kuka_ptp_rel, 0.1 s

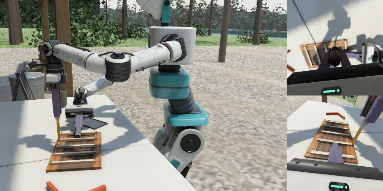R joints 53 -8 -75 45 113 -45 100, 454 269 783, -12 88 -46, 99 13 0, 0. L joints 75 47 -68 83 79 -100 41, 523 309 900, -1 0 -100, 14 -99 0, 30. Torso joints 334. Base. Camera 201 1351 1257, -3 -97 -26, -100 2 2

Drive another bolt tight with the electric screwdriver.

L: PTP_REL {A1 -0.11, A2 -0.02, A3 -0.03, A4 -0.02, A5 -0.06, A6 0.12, A7 -0.01}
L: GRIP(0.4)
